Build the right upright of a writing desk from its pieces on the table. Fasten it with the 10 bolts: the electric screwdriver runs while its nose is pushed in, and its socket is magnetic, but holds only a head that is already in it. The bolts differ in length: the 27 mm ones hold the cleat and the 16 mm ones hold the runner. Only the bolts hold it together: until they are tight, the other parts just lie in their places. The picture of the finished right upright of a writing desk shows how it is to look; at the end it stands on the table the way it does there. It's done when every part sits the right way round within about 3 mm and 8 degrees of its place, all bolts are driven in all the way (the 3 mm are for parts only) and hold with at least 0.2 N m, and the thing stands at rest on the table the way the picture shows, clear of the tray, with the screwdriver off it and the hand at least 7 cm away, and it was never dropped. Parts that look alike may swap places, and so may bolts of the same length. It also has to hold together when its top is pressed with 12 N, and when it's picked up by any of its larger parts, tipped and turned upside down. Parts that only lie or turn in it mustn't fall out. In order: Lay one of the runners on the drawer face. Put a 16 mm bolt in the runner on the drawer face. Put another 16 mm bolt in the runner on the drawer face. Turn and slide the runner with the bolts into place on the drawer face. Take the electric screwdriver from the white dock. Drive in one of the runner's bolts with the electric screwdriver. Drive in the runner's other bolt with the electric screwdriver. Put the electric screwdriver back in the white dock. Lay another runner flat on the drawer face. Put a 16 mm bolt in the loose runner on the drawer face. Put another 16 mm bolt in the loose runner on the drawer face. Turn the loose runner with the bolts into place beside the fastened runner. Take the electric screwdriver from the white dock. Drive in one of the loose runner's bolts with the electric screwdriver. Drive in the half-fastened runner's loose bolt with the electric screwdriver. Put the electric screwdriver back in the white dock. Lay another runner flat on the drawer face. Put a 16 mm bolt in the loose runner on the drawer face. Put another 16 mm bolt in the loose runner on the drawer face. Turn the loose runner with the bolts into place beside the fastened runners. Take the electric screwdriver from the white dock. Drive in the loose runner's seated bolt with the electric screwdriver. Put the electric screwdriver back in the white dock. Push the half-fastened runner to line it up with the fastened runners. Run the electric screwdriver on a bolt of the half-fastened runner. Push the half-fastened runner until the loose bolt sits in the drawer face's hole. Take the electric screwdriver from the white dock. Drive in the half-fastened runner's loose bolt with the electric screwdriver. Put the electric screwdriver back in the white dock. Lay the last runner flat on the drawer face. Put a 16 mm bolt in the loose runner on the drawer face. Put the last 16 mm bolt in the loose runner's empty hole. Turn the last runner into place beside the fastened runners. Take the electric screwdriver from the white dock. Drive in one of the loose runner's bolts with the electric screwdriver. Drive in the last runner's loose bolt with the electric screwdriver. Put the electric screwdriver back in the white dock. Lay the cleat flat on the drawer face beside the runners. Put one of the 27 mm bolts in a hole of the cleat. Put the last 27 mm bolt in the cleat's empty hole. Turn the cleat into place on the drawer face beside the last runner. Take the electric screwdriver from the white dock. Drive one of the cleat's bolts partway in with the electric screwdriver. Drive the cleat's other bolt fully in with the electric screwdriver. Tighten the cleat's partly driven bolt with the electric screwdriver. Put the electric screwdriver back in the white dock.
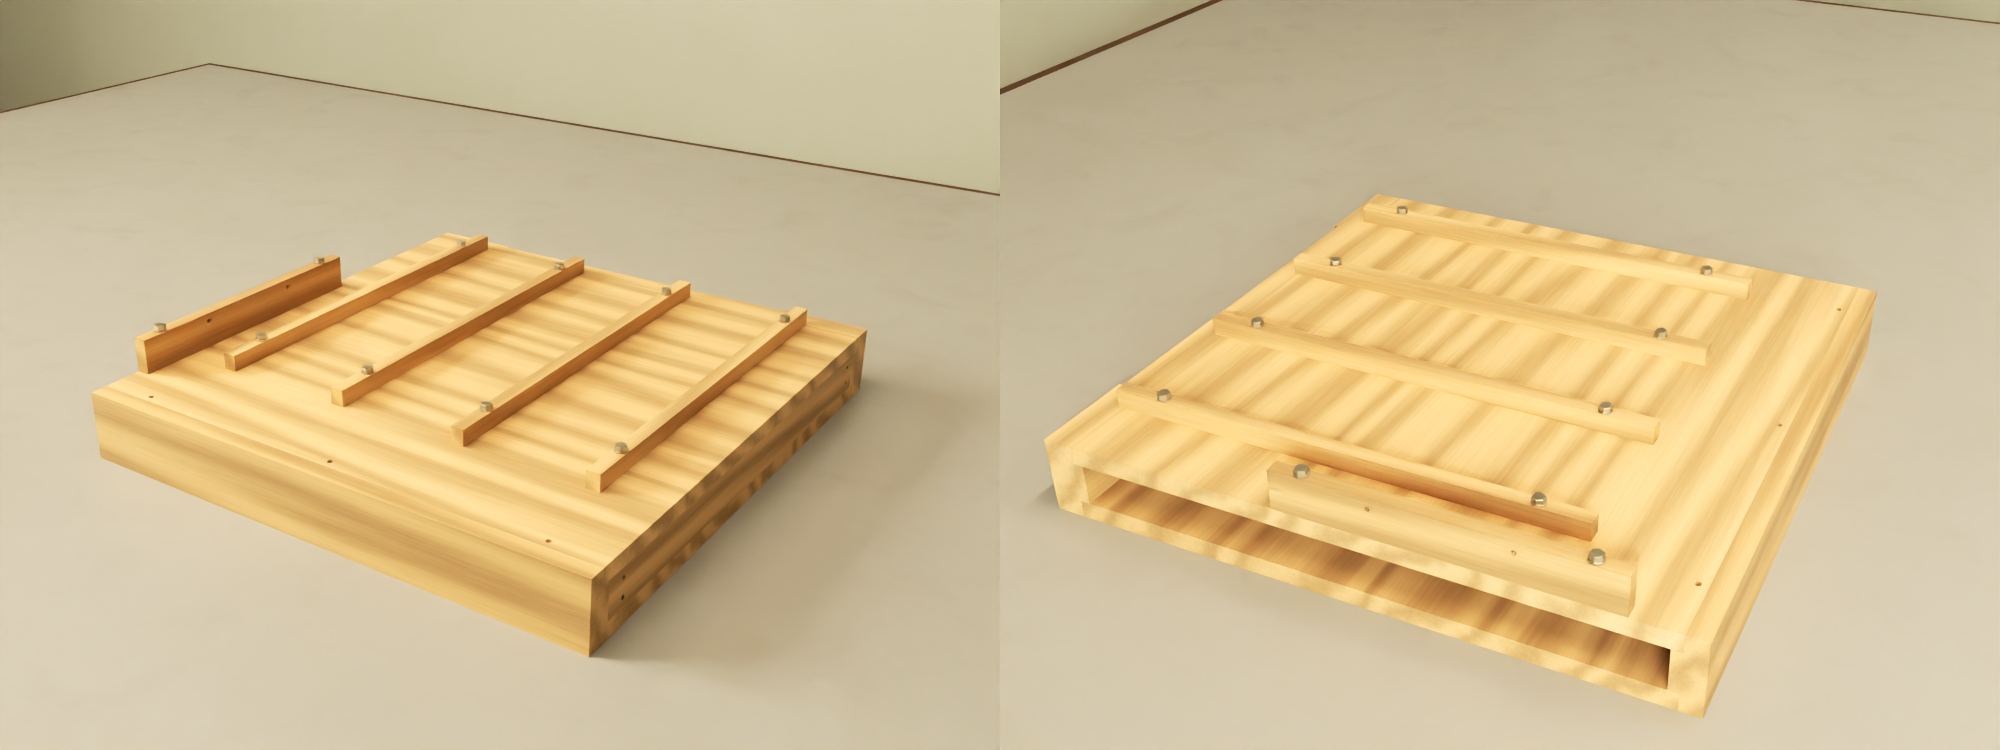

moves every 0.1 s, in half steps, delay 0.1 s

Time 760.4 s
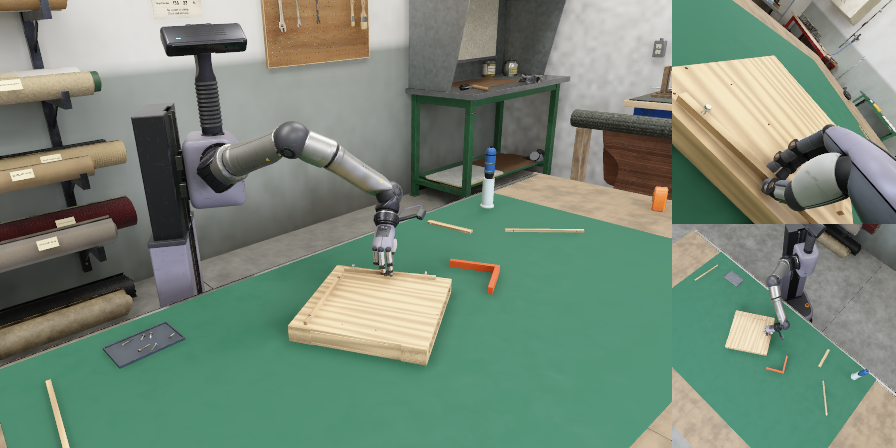C522 R529652550505599490466493406005t513530605i520547606m505548605r492535552e472569566

hold
hold
hold
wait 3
Rt501504499
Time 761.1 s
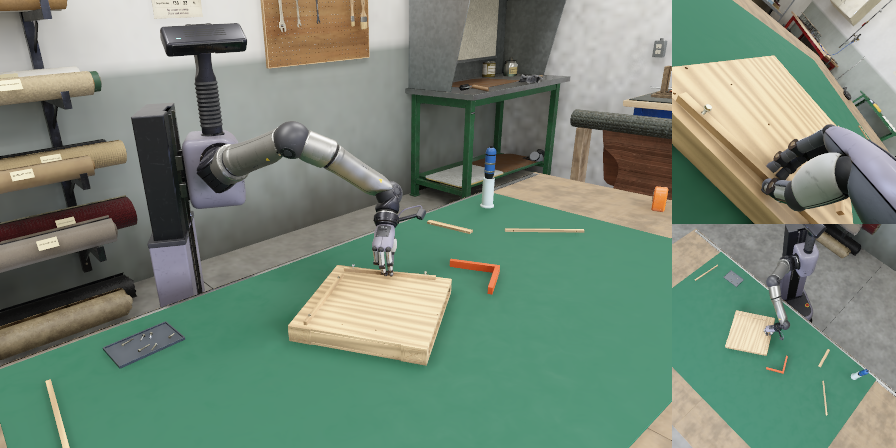C522 R529652550505599490466493406005t513530605i520547606m505548605r492535552e472569566

hold
hold
hold
Rt500504499
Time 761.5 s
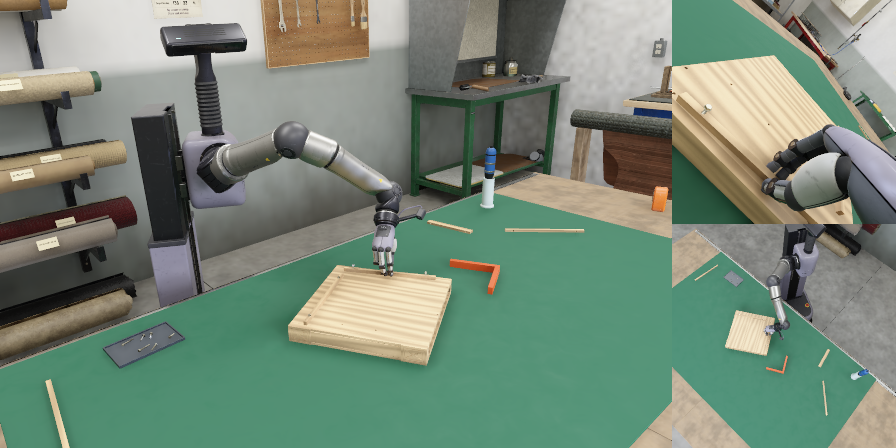C522 R529652550505599490466493406005t513530605i520547606m505548605r492535552e472569566

hold
hold
hold
hold
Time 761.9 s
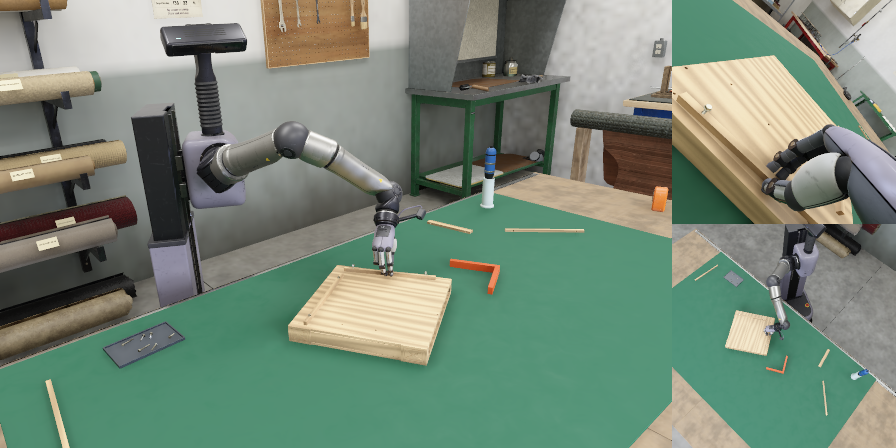C522 R529652550505599490466493406005t513530605i520547606m505548605r492535552e472569566

hold
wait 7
Re498506495
Re493520479
Re489534463
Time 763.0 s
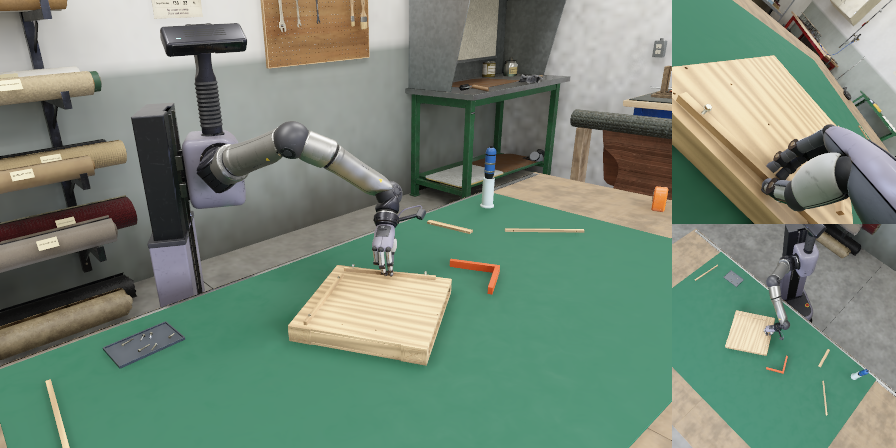C522 R529652550505599490466492406005t513530605i520547606m505548605r492535552e472569566

Re485544454
Re486550453
Ri500497499e486554457
Re486554461
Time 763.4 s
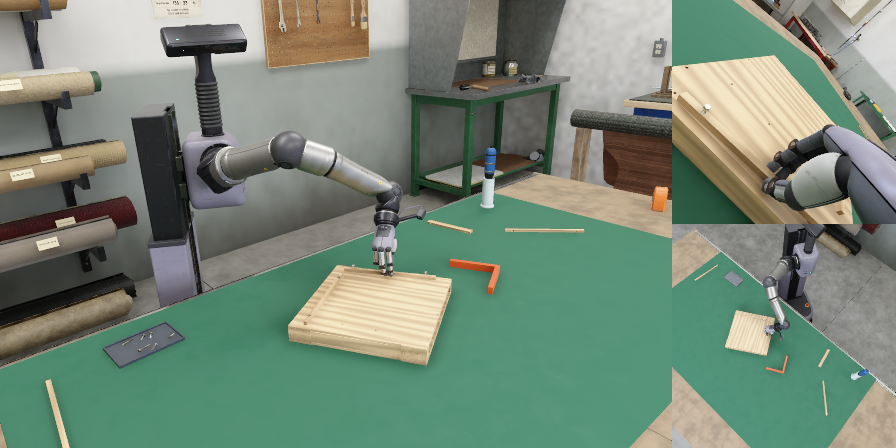C522 R529652550505599490466493406004t513530605i520547606m505548605r492535552e470574560

Rm500498499e488552467
hold
hold
hold
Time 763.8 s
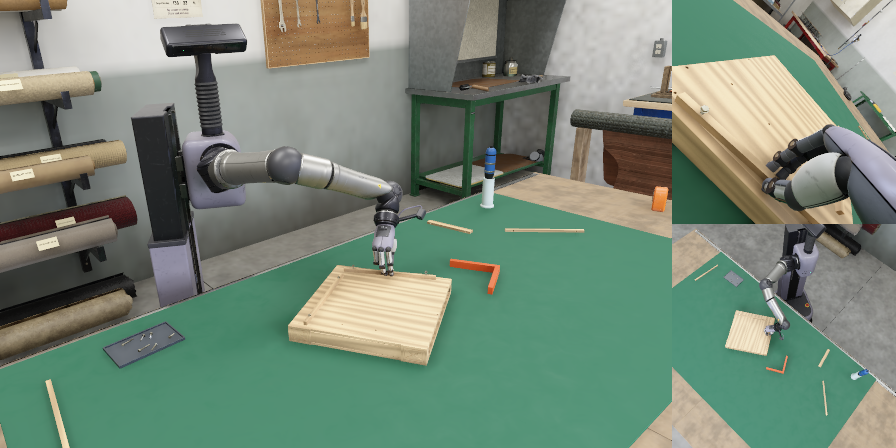C522 R529652550505599490466493406004t513530605i520546606m505548605r492535552e468582554

hold
hold
Rt501504499
hold
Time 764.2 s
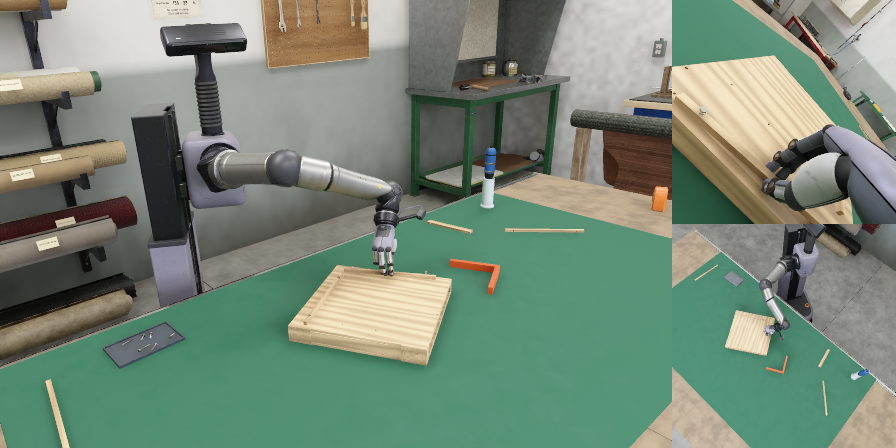C522 R529652550505599490466493406004t513530605i520546605m505548605r492535552e468583554

hold
R498496499i499497499r500500499
R498486499t501505499
R499474497
